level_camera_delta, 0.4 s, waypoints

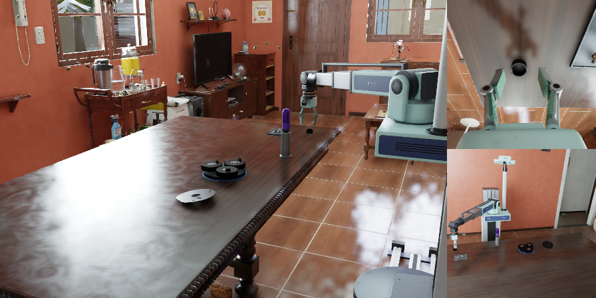R 425 521 2253, 0 100 0, -92 0 38, 57. Base. Camera 578, -1 28 96, 100 2 0

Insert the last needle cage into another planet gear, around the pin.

R509511506500501500504
